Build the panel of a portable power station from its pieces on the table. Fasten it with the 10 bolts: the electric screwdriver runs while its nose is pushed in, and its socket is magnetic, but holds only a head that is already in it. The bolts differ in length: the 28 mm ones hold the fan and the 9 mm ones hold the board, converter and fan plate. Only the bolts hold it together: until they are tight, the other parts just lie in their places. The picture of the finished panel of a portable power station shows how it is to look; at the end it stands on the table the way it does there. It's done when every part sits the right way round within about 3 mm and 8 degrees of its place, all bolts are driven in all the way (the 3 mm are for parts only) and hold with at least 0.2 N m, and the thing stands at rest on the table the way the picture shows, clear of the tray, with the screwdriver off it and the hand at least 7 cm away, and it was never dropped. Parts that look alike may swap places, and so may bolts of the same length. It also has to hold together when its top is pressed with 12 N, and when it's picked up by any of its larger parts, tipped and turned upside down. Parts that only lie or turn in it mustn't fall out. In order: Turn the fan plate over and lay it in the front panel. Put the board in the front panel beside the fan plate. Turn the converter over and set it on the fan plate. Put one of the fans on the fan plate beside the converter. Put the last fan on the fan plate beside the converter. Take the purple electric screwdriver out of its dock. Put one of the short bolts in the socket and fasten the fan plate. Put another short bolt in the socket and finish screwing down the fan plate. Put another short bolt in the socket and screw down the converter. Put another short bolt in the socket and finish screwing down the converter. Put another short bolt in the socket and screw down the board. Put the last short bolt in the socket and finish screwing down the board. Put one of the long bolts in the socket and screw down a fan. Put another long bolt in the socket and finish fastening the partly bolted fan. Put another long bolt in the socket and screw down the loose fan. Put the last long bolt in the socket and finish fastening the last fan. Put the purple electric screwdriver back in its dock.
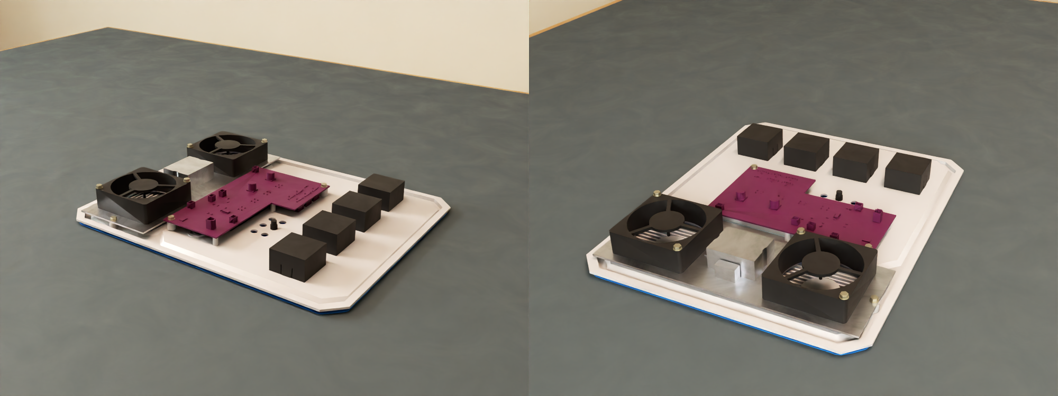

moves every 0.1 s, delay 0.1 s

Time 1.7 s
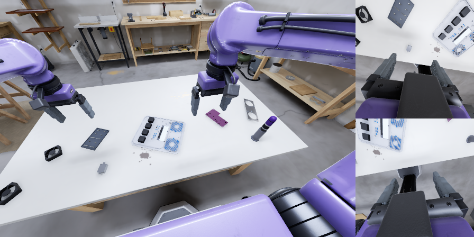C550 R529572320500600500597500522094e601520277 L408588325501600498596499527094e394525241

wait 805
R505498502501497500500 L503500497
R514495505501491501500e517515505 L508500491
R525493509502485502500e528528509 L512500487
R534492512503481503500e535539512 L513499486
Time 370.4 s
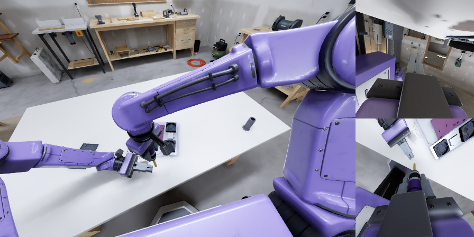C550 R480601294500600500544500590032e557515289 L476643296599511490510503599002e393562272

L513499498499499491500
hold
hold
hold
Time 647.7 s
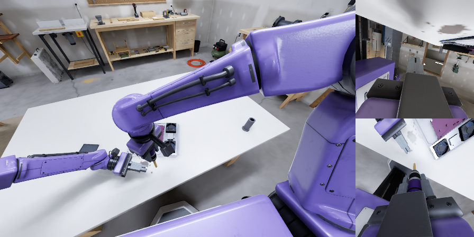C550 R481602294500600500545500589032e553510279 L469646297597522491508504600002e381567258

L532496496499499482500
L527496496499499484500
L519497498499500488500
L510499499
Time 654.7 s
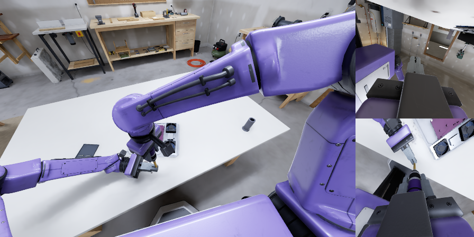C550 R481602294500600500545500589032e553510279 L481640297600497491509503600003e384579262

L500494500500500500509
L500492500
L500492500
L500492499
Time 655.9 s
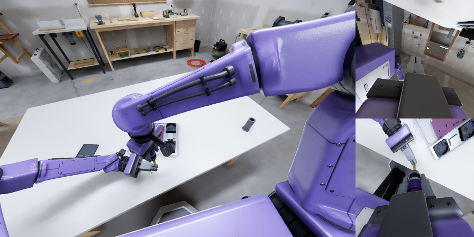C550 R480602294500600500545500589032e553510279 L481638297600497491509503600003e383577261

hold
hold
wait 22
L500500500500500500515
L500500500500500500507
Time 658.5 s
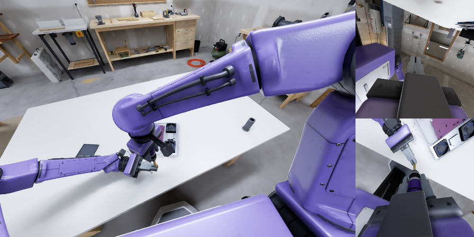C550 R480602294500600500545500589032e553510279 L481638297600497491509503600003e383577261

hold
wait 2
L499502500
L497504500
L492505501
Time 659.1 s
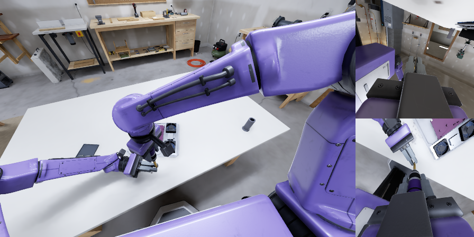C550 R481603294500600500545500589032e553510279 L480638297600497491509503600009e383577261

R501499501 L486504501
R503500508 L478502503500500501500
R505501518 L471501504500500503500
R508503533 L463502507501500508500
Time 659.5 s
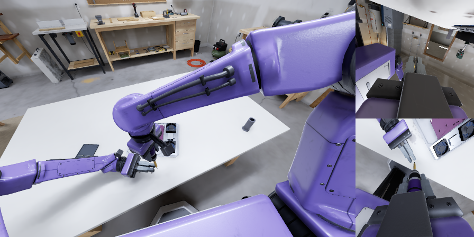C550 R481603295500600500545500589032e553510279 L476640297600498491509504600009e382577260

R511504546 L457505509501500514500
R514505555e509514525 L452507511502500519500e491474481
R516505559 L451507511502500522500
R517506561 L450507511502499523500
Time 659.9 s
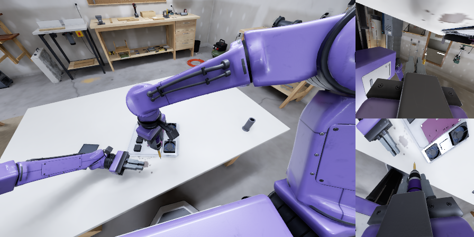C550 R484604309500600500545500589032e555513286 L462641300599512491508504600009e379571255

R517505562 L450506511502500524500
R517506563 L449507512502500524500
R517505564 L449507513502500524500
R517506564 L449507513502500524500
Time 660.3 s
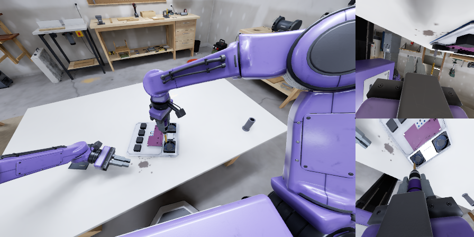C550 R490606331500600500545500589032e557519295 L443644303592539493506503600009e378561250

R517505563e501526526 L448506512502500524500
R516506563 L448506512502500524500
R516505562 L447506512502500524500
R515506558 L448506512501500524500e510481505
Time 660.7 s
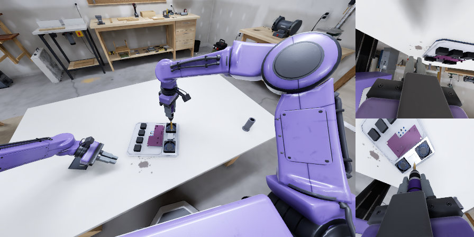C550 R495609353500600499545500589032e557528304 L425646308577563494505503600009e380552249

R513507550 L447506513501499524500
R509510535 L446505512502499524500
R504512520 L445504512502500524500
R501509508 L445504512502500524500
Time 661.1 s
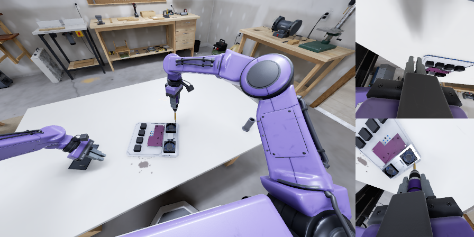C550 R500612372500600499545500589032e553539311 L406649312556583496503503600009e384546250

L446504512502500524500
L446504512502500524500
L446503512502500524500
L446503513502500524500e515496516
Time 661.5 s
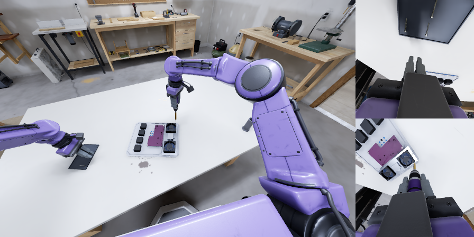C550 R500615374500600500545500590032e553541312 L387650316531595498502501600009e389541255

L447504513502499524500
L453509511502499521500
L463515509502500517500
L478520505
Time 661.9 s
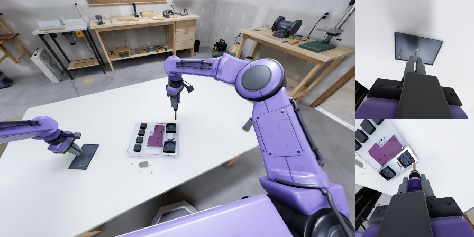C550 R500614374500600500545500590032e553541312 L368651320504600500501500600009e394541261

L490521502501500505500
L497515500
L500507500500500501500
hold
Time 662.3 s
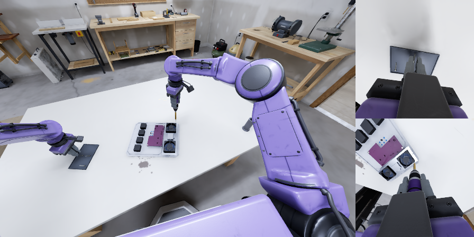C550 R500614374500600500545500590032e553541312 L363658321496600501501499600009e395545265

hold
hold
hold
hold
hold
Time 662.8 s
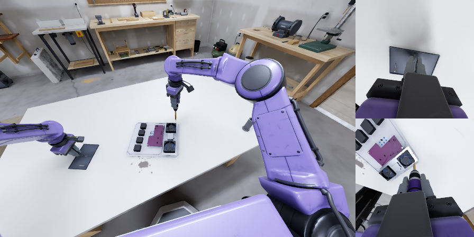C550 R500614374500600500545500589032e553541312 L362659321495600501501499600009e395545266

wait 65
R501500499
R501503499
R501505499
R500506499
R500506499
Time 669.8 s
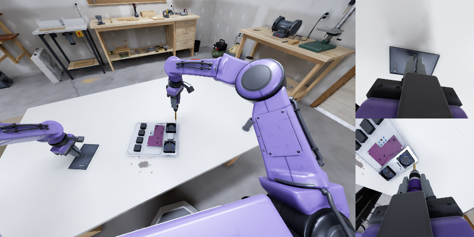C550 R500615374500600500545500589032e553541312 L362659321495600501501499600009e395545266

R500504499
R500502499
hold
hold
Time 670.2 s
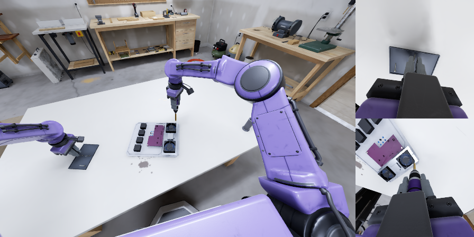C550 R500617374500600500545500589032e553542313 L362659321495600501501499600009e395545266

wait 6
R501500499
R501503499
R501504499
hold
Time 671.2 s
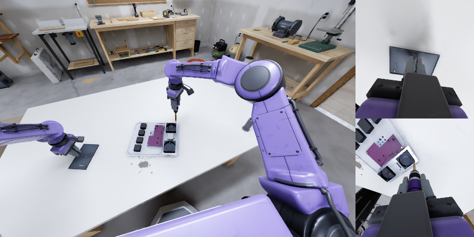C550 R501618374500600500545500589032e553542313 L362659321495600501501499600009e395545266

R500500500
hold
hold
hold
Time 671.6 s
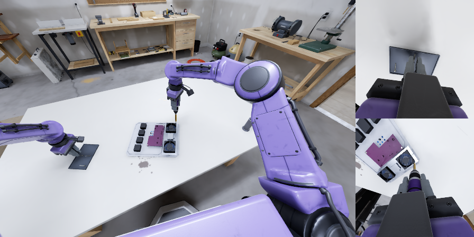C550 R501619374500600500545500589032e553542313 L362659321495600501501499600009e395545266

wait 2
R500501499
R500504499
R500506499
R500507500
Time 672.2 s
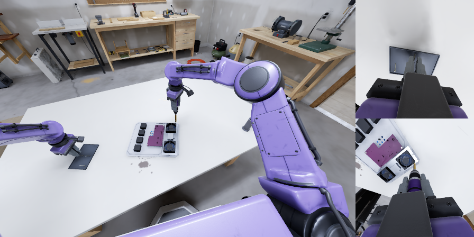C550 R500620374500600500545500589032e553542313 L362659321495600501501499600009e395545266

R500507500
R500507500
R500506499
R500506499
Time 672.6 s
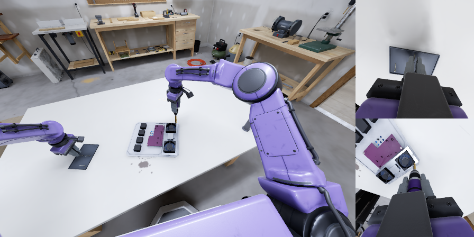C550 R500623374500600500545500590032e552543313 L362659321495600501501499600009e395545266

R500506499
R500508499
R500506500
hold
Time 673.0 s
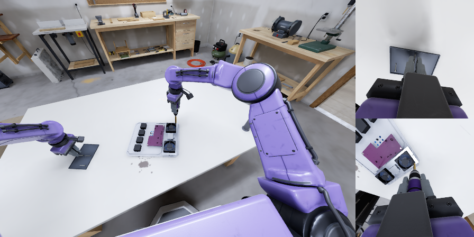C549 R500624374500600501545499589032e552544314 L362658321495600501501499600009e395545266

R501504500
R501505500
hold
hold
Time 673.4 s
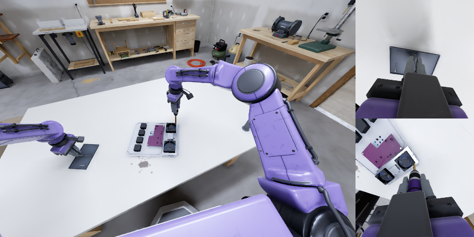C549 R500624374500600501545499589032e552544314 L362659321495600501501499600009e395545266

hold
hold
hold
Re484491493
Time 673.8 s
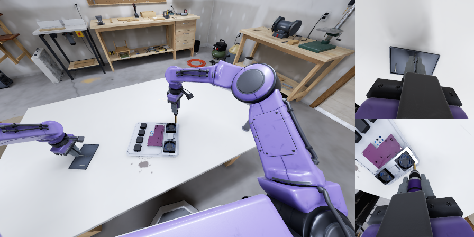C550 R500624374500600501545499589032e552544314 L362659321495600501501499600009e395545266

R500505500
hold
R500505500
hold
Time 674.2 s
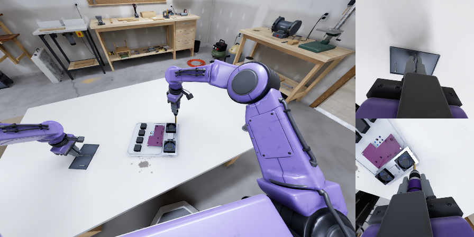C549 R500625374500600501545499589032e548542312 L363659321495600501501499600009e395545267

R501506500
hold
hold
hold
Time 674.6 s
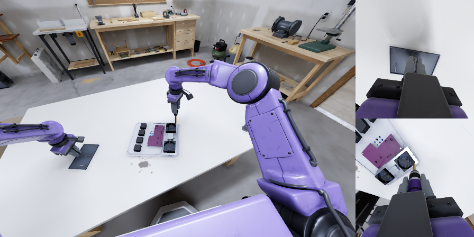C549 R500625374500600501545499589032e548542312 L362659321495600501501499600009e395545266

hold
hold
R500506500
hold
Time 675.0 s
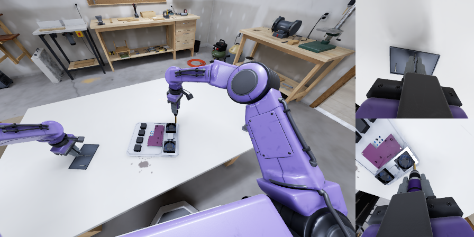C549 R500625374500600501545499589032e548542312 L362659321495600501501499600009e395545266

hold
hold
hold
hold
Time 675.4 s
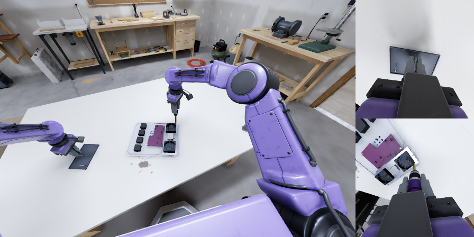C549 R500625374500600501545499589032e548542312 L362659321495600501501499600009e395545266

R501506500
hold
hold
hold
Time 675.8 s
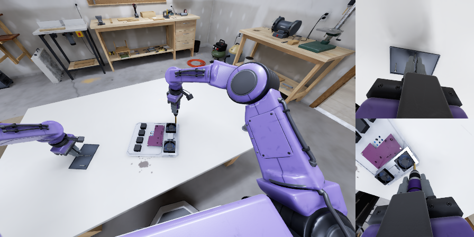C549 R500625374500600501545499589032e548542313 L362659321495600501501499600009e395545266

hold
hold
hold
R500506500
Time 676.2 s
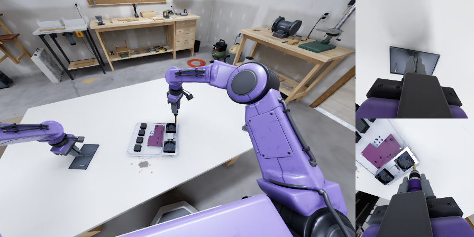C549 R500625374500600501545499589032e548542312 L362659321495600501501499600009e395545266

hold
hold
hold
L500503501
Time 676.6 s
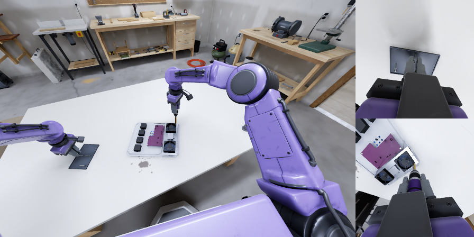C549 R500626374500600501545499589032e548542313 L362659321495600501501499600009e395545266

L500507501500499500500
L500512501
L500514501500498500500
L500513501
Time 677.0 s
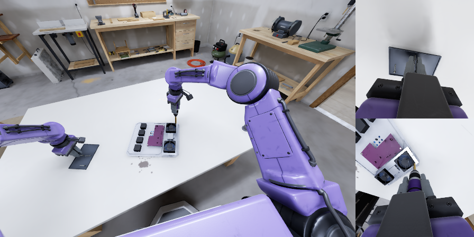C549 R500626374500600501545499589032e548542313 L362661321495600501500499600009e395547267

R501506500 L500511500
L500507500
hold
hold
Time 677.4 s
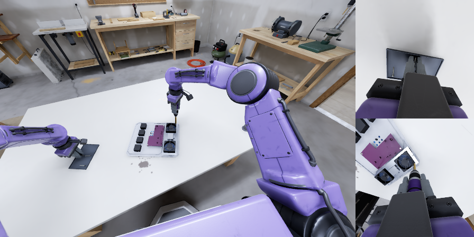C549 R500626374500600501545499589032e548542313 L362665321495600501499499600009e395549269

hold
hold
R500506500
hold
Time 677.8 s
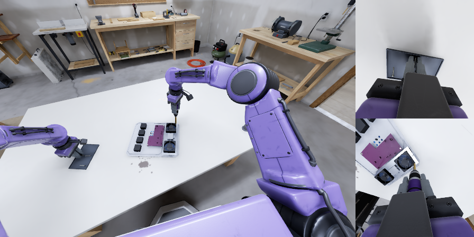C549 R500626374500600501545499589032e548542313 L362665321495600501499499600009e395549268

L500501501500500501497
hold
L500501501500500500497
hold
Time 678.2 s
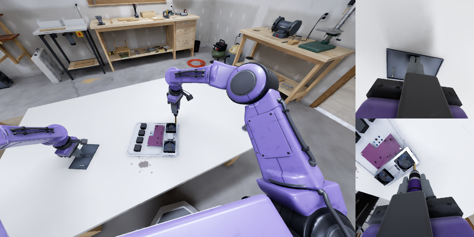C549 R500626374500600501545499589032e548542313 L362665321494600501499499600000e395549269

hold
hold
R500506500
hold
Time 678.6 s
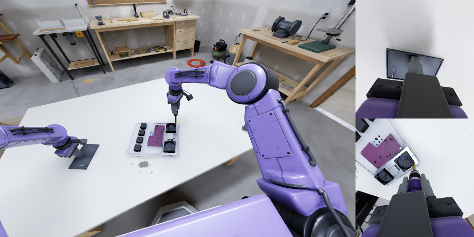C549 R500626374500600501544499590032e548542313 L362665321495600501499499600000e395549268

hold
L500501501500500500507
hold
hold
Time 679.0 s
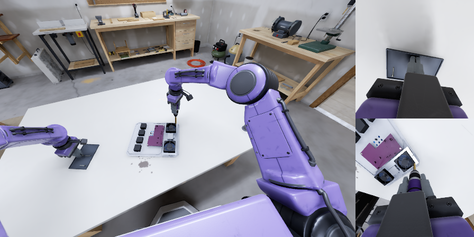C549 R500626374500600501545499589032e548543313 L362665321495600501499499600002e395549269

hold
hold
hold
hold
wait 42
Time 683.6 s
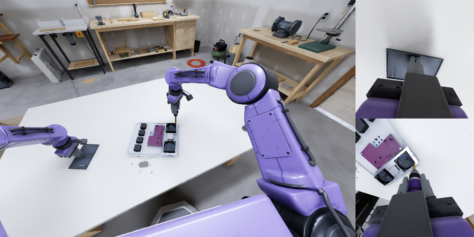C549 R500626374500600501545499589032e548542313 L362665321495600501499499600002e395549269

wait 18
R501505500 L500499500
R501502500 L500489500
R501497500 L504480500500500499500
R500491500 L518476497499500494500
R500485499 L534481493498501487500e492486482
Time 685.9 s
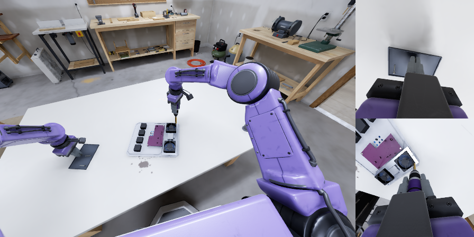C550 R501625374500600500545500589032e548542312 L363660321496600501499499600002e395547267

R500474498 L549488489498501482500
R498466492 L556493487498501479500
R494469477 L559495486499500478500
R490478461 L560496486499500477500
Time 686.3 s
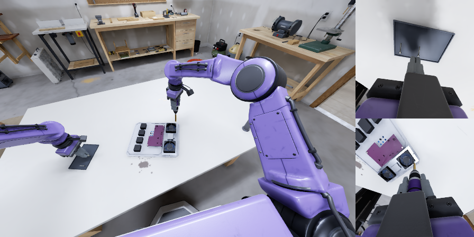C550 R500617372500600501545499589032e549539310 L380656317516599499500501600002e392542261

R487486448 L560496485498501477500e483507482
R485489442 L560495485498501477500
R484490439 L559494486498501477500
R484490439 L560494486499500477500
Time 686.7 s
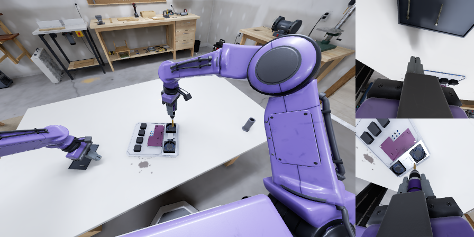C550 R496612355500600501545499589032e551527302 L401655313542591497501502600002e387543255

R484490439e502476472 L560495486499501477500
R485490439 L560494486499501477500
R485490438 L559493486498501477500
R485490437 L559492486498500477500
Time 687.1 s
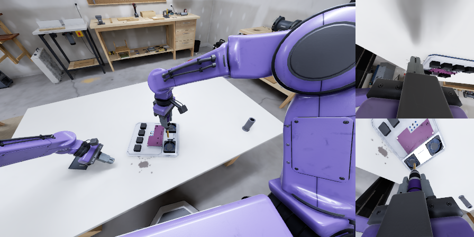C550 R490608333500600501545499589032e551517292 L422652308564576496503503600002e383548251

R484490437 L558492487498500477500
R483490438 L558492487499500477500
R484491441e500490479 L558492487499500477500e491531501
R485492445e505495492 L558493486499500477500
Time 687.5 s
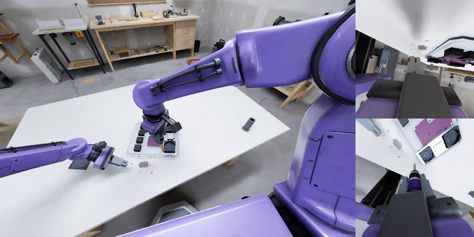C550 R485605312500600501545499589032e550511280 L443650304582556494505504600002e380555251

R488493455e508499502 L557493486498500477500
R491494467499499500500e506501506 L555493488498500477500
R494496479e505503507 L551492489498500478500
R496498488 L547493491499500479500
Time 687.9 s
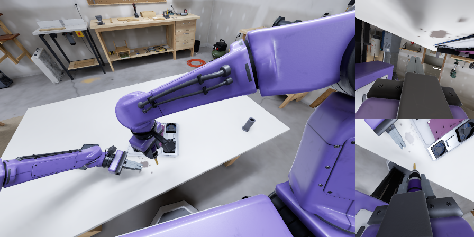C550 R481603296501600501544499590032e552509278 L463647299595532492507504600002e379566253

L541493492499500480500
L536494494499500481500
L529495495499500483500
L523497497499500485500
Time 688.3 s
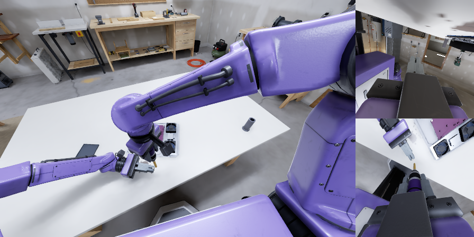C550 R480602294501600500544500590032e552510279 L477645297599508491509504600002e381577258

L514498498
hold
L501500500500499499500
hold
